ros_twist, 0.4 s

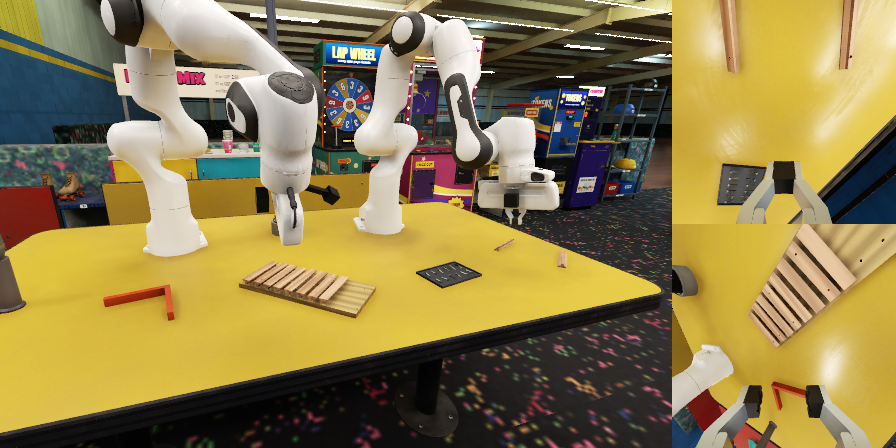R 507 -82 199, -47 -1 -88, 88 0 -47, 38. L 448 588 131, 13 7 -99, 86 49 15, 0. Camera 1155 -175 401, -91 29 -30, 30 95 1

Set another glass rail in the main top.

right_twist: {linear: {x: 0.000, y: -0.002, z: 0.000}, angular: {x: 0.00, y: 0.00, z: 0.00}}
right_gripper: {position: 0.038}
left_twist: {linear: {x: -0.013, y: 0.011, z: -0.005}, angular: {x: 0.00, y: 0.00, z: 0.00}}
left_gripper: {position: 0.036}
